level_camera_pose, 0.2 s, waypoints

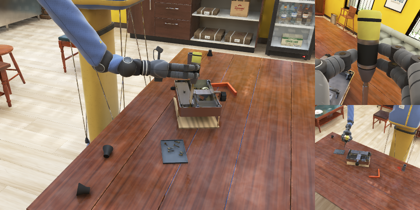R 142 467 1128, 97 12 18, 21 -26 -94, 31, tips 0 -27 176, 15 26 178, -15 26 177. Base. Camera 757, 0 48 87, 100 -1 0
R536617532597512518521474406031t500500500i500500500m500500500 B500500500

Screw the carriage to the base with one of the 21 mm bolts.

R538616534599504514514485402016t500521492i500484495m500484495
